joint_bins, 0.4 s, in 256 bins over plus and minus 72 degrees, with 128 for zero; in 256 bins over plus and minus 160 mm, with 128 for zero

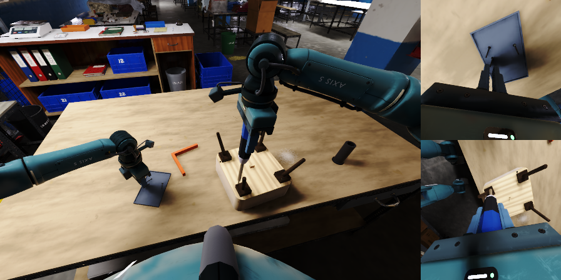R joints 89 28 -79 102 -88 100 -26, 434 -81 297, 0 1 -100, 98 17 0, 31. L joints 58 48 -80 87 -111 75 0, 474 272 38, 0 -1 -100, -65 -76 0, 8. Torso joints 432. Base. Head 2 43. Camera 112 3 605, 73 3 -68, 4 -100 0

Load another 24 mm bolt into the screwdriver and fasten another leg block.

127 128 127 128 127 127 127 1 128 128 128 128 128 128 128 20 128 128 128 128 128 128
